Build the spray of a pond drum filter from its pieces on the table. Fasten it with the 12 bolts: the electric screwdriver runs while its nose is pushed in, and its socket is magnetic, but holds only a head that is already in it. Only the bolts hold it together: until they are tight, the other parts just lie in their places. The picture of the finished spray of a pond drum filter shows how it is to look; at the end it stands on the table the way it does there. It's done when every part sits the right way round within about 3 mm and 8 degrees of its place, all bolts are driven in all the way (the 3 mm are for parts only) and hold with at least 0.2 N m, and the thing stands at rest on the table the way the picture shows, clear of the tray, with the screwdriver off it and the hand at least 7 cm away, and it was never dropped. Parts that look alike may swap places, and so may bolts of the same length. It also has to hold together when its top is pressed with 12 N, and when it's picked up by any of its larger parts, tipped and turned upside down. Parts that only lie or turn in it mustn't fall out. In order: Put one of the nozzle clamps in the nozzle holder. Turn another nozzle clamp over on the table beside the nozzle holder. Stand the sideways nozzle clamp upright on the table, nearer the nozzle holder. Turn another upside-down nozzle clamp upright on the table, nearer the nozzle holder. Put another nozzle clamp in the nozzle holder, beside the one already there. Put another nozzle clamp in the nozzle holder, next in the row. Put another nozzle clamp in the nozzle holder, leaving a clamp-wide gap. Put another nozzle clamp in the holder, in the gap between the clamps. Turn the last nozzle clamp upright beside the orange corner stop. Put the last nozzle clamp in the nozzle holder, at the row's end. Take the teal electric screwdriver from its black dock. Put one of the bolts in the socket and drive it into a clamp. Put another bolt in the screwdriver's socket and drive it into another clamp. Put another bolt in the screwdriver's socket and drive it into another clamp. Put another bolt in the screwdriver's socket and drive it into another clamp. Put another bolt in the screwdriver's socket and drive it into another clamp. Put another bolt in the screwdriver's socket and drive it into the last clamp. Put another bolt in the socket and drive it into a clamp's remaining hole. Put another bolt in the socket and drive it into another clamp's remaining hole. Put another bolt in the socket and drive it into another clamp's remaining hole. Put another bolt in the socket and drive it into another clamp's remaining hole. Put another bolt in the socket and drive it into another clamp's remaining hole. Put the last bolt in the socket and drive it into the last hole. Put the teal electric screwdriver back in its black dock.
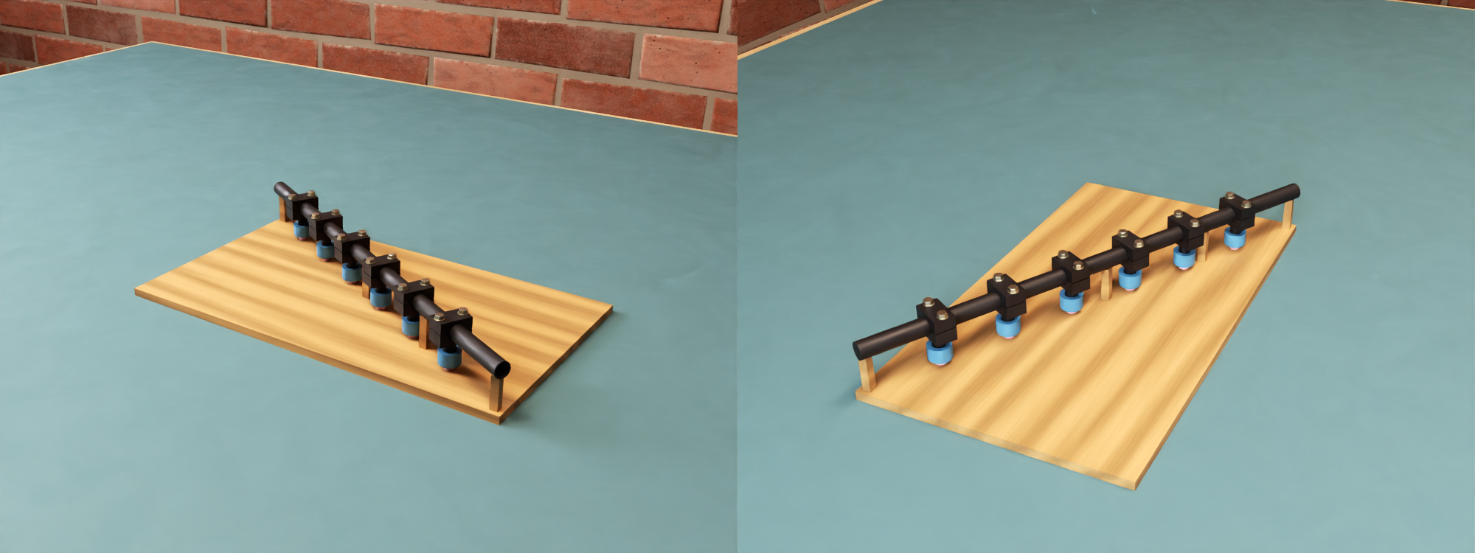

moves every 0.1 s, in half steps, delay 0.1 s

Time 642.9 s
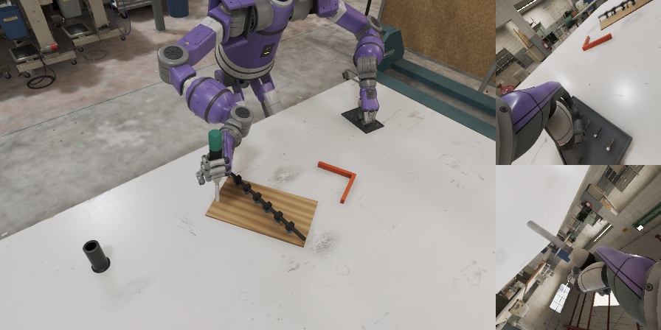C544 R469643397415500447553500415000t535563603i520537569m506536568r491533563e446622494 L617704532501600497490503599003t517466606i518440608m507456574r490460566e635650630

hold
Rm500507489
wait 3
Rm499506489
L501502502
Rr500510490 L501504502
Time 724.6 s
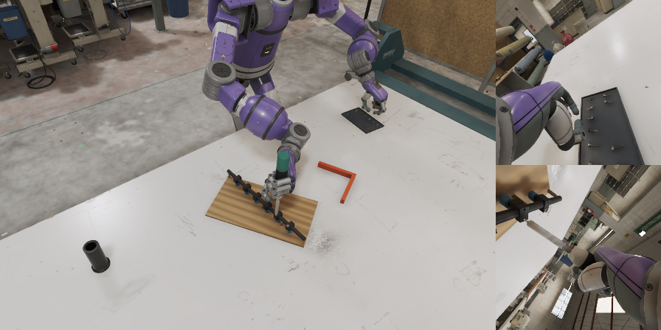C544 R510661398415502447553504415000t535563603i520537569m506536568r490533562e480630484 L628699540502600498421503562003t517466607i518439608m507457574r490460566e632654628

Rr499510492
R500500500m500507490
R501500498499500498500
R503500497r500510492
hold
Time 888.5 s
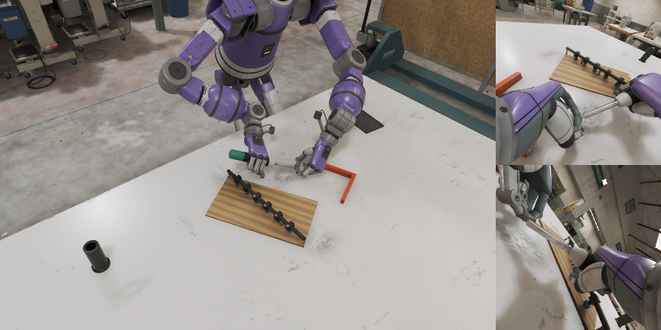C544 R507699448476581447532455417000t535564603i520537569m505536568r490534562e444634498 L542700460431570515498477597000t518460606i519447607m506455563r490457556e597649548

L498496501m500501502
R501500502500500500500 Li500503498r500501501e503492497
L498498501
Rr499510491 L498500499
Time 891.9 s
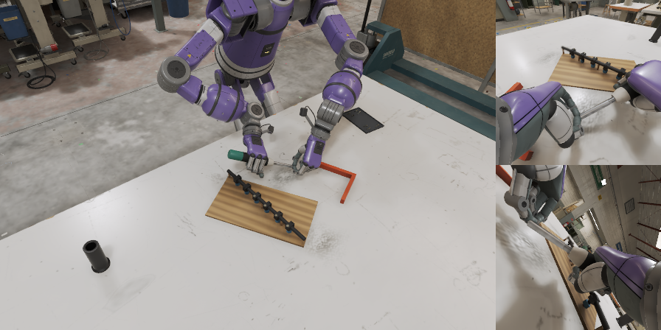C544 R507698448478582447532454417000t535564603i520537569m506536568r491534562e443634498 L541699461449584519495475597000t517459606i519447608m506455563r490457556e595639542

L506500500500500494500
L504498499500500494500
Rm500507491 L502498499501498496500
hold
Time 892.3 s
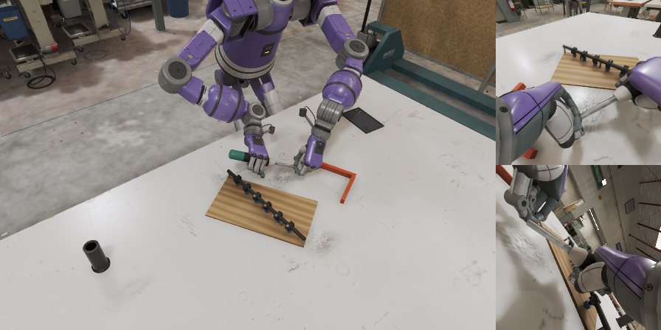C544 R508698448477581447532454417000t535564603i520537569m506536568r491534562e444634498 L542700460453586519494475597000t518460606i519447607m506455564r490457557e595638542

hold
hold
L500498500
hold
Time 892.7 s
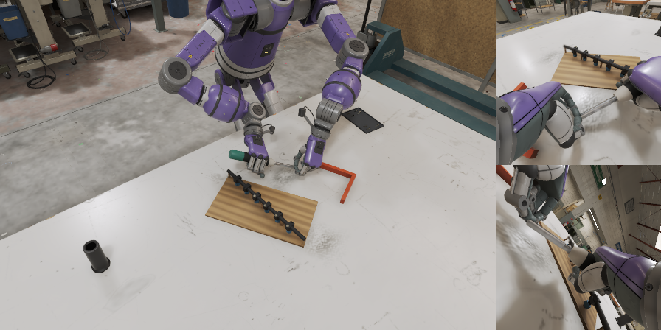C544 R507698448477581447532454417000t535564603i520537569m506536568r491534562e444634498 L543700460453586519493475596000t518460606i519447607m506455564r490457557e595637542

Rm499507491
Lt501496499i501505497
L498498501t501495498i501506496
L496496501r500500499
L494494500m500500499
L491494499
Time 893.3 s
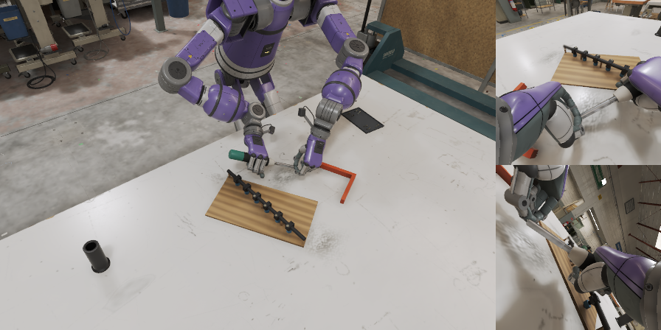C544 R507698448477581447531454417000t535564603i520537568m505536568r491534562e444634498 L542699461453586519492475596000t518459606i519447608m506455564r490457557e595637542

L489494499
Rm500507490 L487492500
L487492500
Ri502509488 L487494500
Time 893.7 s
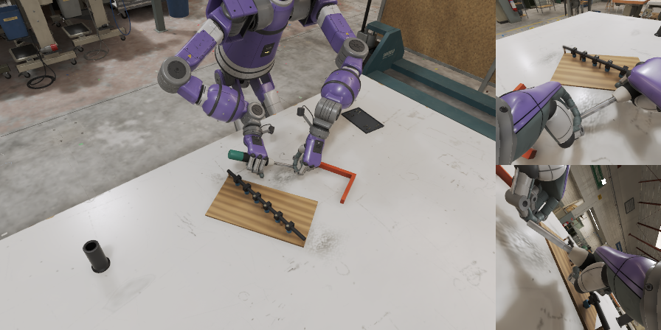C544 R507698448477582447531454417000t535564603i520537568m505536568r491534562e443634498 L541699460454587519492475596000t517459606i519447608m506455563r490457556e595637541

L489494499
Rm501507491
hold
hold
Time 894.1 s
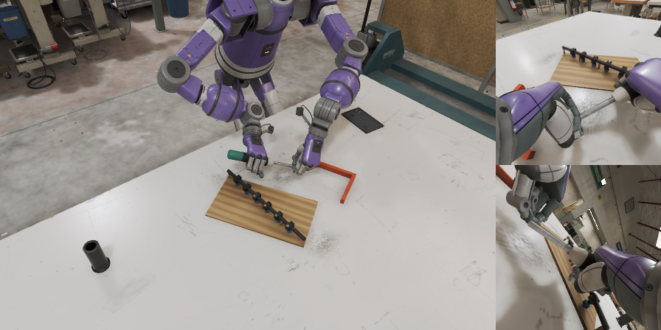C544 R507698448478582447531454417000t535564603i520537568m505536568r491534562e443633498 L541699460454587519492475596000t517459606i519447608m506455563r490457556e595637541

hold
hold
Li501507495
L496498499t502497499i501506496
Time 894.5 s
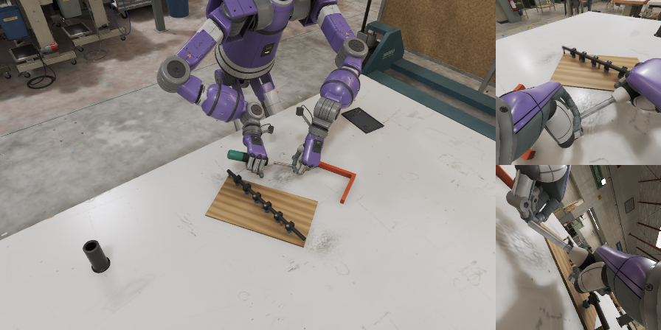C544 R507698448478582447531454417000t535564603i520537568m506536568r491534562e443633498 L541699460454587519492475596000t517459606i519447608m506455563r490457556e595637541

L501504502i501505496
Ri501509488 L505506503t502498499i501505497m500500501
Rm500507490 L506506500i501504497r500500501
L508506500i501504498m500500502
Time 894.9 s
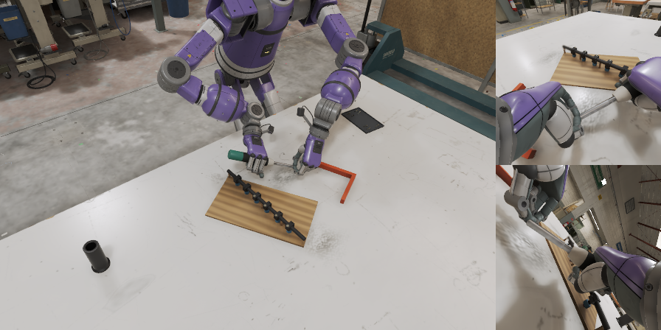C544 R507699448478582447532455417000t535564603i520537569m506536568r491534562e443634498 L542699461453586519492475596000t517459606i519447608m506455563r490457556e595637542

L509506501i501503498m500500502r500501502
L511506503t500498499m500500502r500501502
L515506502m500501502r500501502
L515506502m500501502
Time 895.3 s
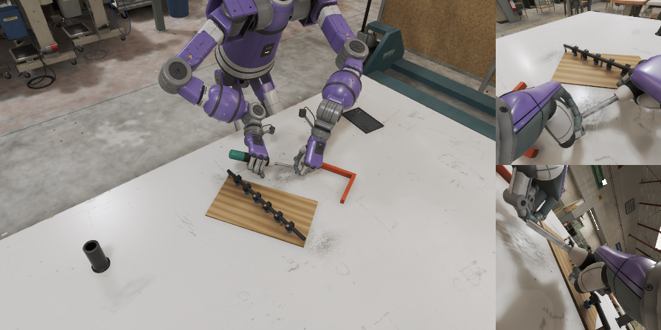C544 R507699448476581447532455417000t535564603i520537569m506536568r491534562e444634498 L543701461453586519493475597000t519460606i519447608m506455565r490458558e596638542

L515506502r500500501
Rm499507491 L513504502i500502499m500500501r500500501
hold
Lm500500501
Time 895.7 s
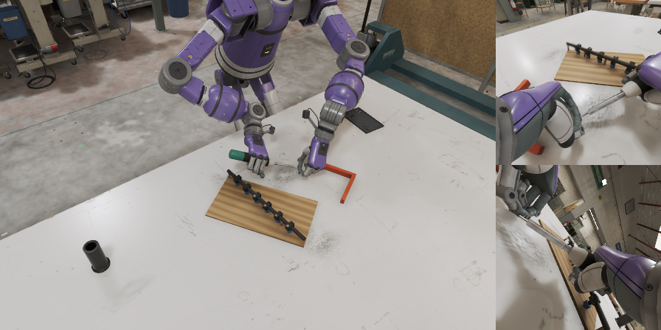C544 R507699448476581447532455417000t535564603i520537569m505536568r491534562e444634498 L546702461453586519493475596000t518459606i520448607m506456567r490458559e597639543

L500500500
hold
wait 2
Rm500507490
hold
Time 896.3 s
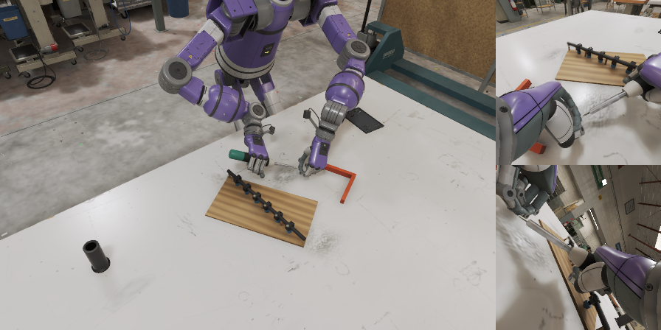C544 R507699448476581447532455417000t535564603i520537569m505536568r491534562e444634498 L547702461453586519493475596000t518459606i519448607m507456568r490458560e597639543

hold
hold
Rm501507491
hold
hold
hold
hold
hold
Ri501509488
hold
Rm500507490
hold
hold
hold
Rm499507491
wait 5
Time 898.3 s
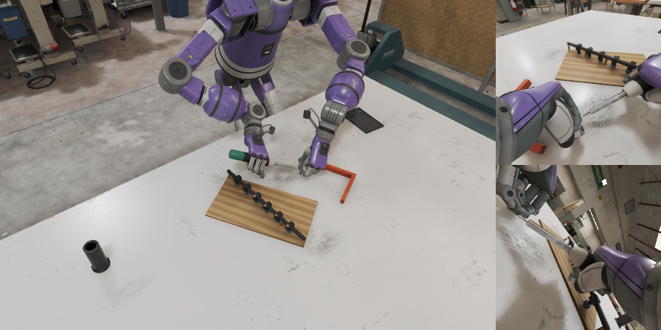C544 R507699448476581447532455417000t535564603i520537569m505536568r491534562e444634498 L547702461453586519493475596000t518459606i519448607m507456568r490458560e597639543

hold
Rm500507490
Rr498510492
hold
Rm501507491r499510492
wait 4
Lr500500501
R496496499 L504494499t500501500i500499501m500500501r500501502
R489492499 L508488500t500504500i499495501m500501503r500501504
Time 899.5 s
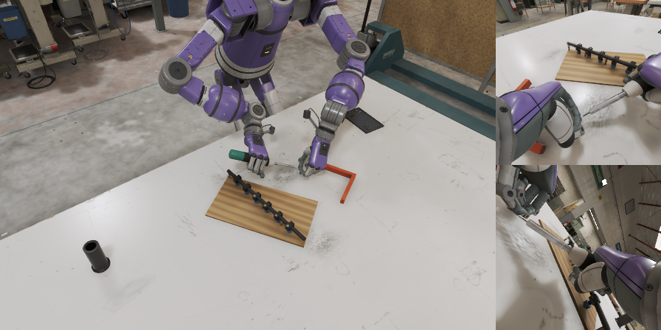C544 R507699448476581447532455417000t535564603i520537569m506536568r490534562e444634498 L547702461453586519493475596000t518459606i519448607m507456568r490458560e597639543

R484482496499500504500 L516478504498506501500t500506501i499493501m500500505r500501505
R481472491499500511500 L525470507496512501500i499494501m500500505
R479458486497500518500m500507490 L535460512494520500500m500500502
R480446483497500526500 L541454519492528500500m500500502
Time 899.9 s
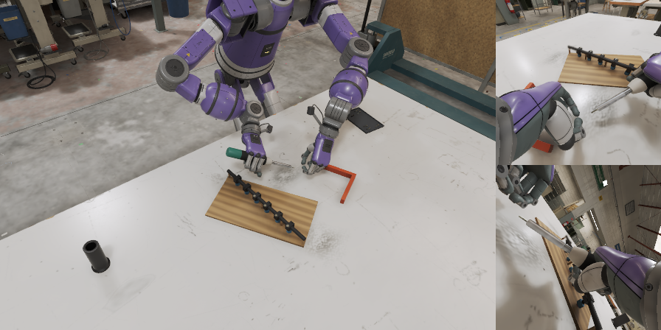C544 R504695447473580446534455417000t535564603i520537569m506536568r490534562e442632499 L550698461454587520497476597000t518464606i519442608m507457573r490460565e601637544

R486438481497498530500 L544452526492534500500i500499500
R485432477496500535500 L547450530490536501500
R487434479494500535500 L546450528490536501500
R489434476494500535500 L548450527490538501500
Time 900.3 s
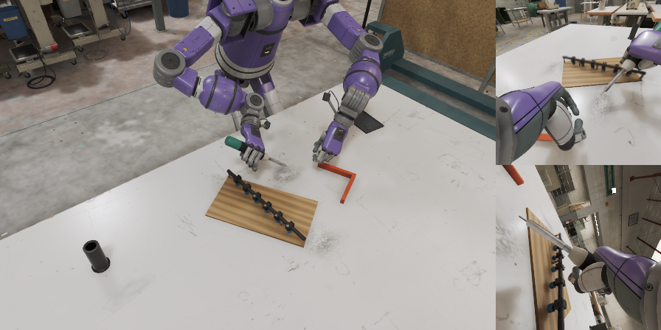C544 R500683443458571444543461419000t535564603i520537569m506536568r490534562e440628499 L559688466459588524519483597001t518465607i518440608m507457575r490460566e610635548

R489436476494498535500r500510492 L545452530490538501500
R488436474494498535500m499507491e506478492 L545450532490538501500e528480516
R489446476496500535500 L545452530490536501500
R487454477496500535500 L546450528490536501500
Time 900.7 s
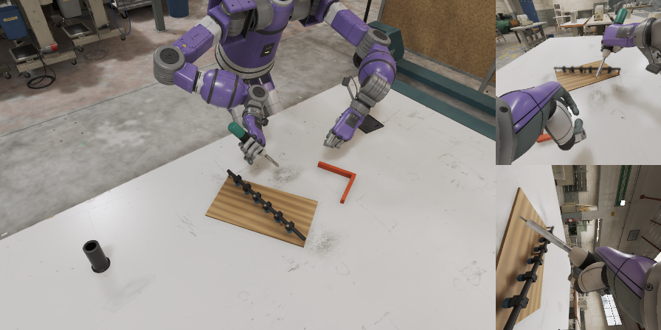C544 R497669438442555440553470421000t535564603i520537569m505536568r491534562e441624497 L569678473466590527544490589001t518465607i518440608m507457575r490460566e617632552

R487468477496500535500 L545452530492536502500
R484472476494498535500r499510492 L547448530490538501500
R485476477493498533500 L545452530490538501500
R485476477493500533500m500507491 L545452530490536501500
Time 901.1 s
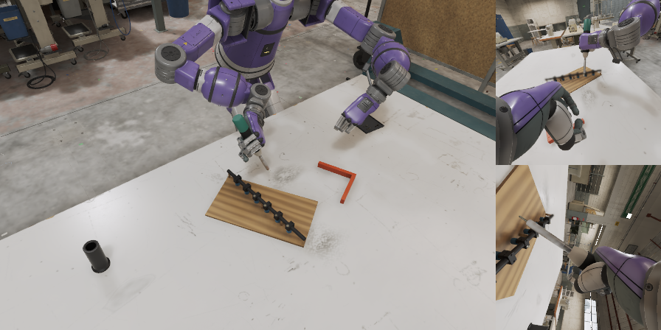C544 R493661432430536438560482422000t535564603i520537569m505536568r491534562e443623496 L579667479472592528566497575001t518465607i518440608m507457575r490460566e620628554

R485476477493500533500 L543454531492536500500
R487478477495498533500 L543460533492536500500
R487486479497498530500 L539478538490538501500
R489494485497498524500 L535496546489536499500e518494518
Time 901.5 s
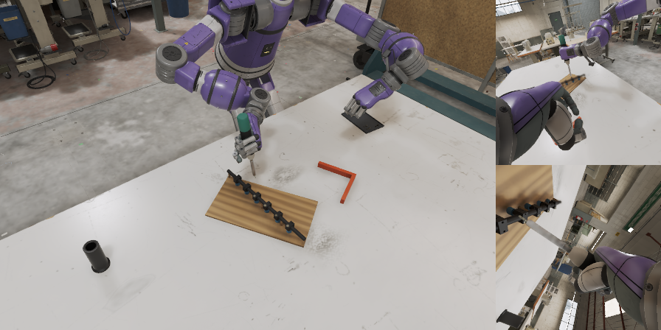C544 R490655427424514437563495423000t535564603i520537569m505536568r491534562e443622495 L589658485479594527584503555001t518465607i518440608m507457575r490460566e622624555

R493504490498500515500m501507491 L531518553489536499500
R496510495500500506500 L526534559490536501500
R498514499 L523548562492538500500
R500508500 L523548560492536500500
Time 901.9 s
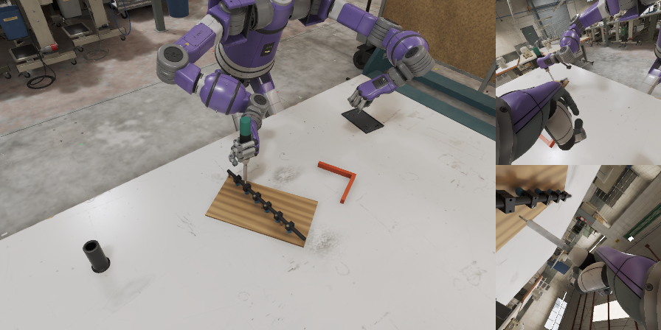C544 R488655425423503437564502423000t535564603i520537569m506536568r491534562e444623495 L596661496486596524595507530001t518465607i518440608m507457575r490460566e627626561

R500504500 L523550562490536501500
L524548564490536501500
L524548564490536501500e523520541
Rm500507490e501496498 L523548562492536500500
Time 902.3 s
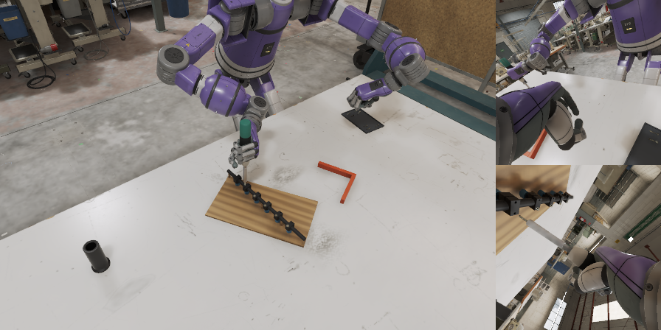C544 R488656425423503436564502423000t535564603i520537569m506536568r491534562e445623495 L601671509491598519600508503001t518465607i518440608m507457575r490460566e631632569

L524548564492536500500
L524548564490536501500
L526548563490536501500
Rm499507491 L526548563490538501500
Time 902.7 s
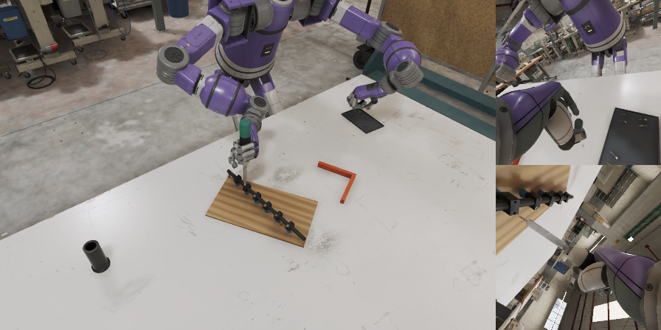C544 R488656425423503436564502423000t535564603i520537569m506536568r491534562e445623495 L606681522495599514597508476001t518465607i518440608m507457575r490460566e636636578

L525548561489536499500
L525548561489536499500
L525548561492534500500
L523542554492530500500
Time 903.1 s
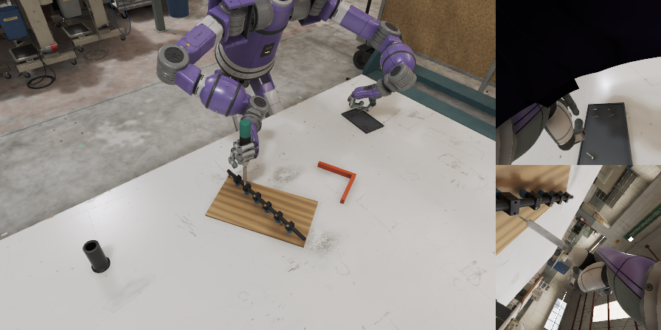C544 R488656425423503436564502423000t535564603i520537569m505536568r491534562e445623495 L612692535498600506587505450001t518465607i518440608m507457575r490460566e638640588

L516528537494522500500e508498527
L510518524496514501500
Rm500507491 L504508511498506501500
L501504504500502500500
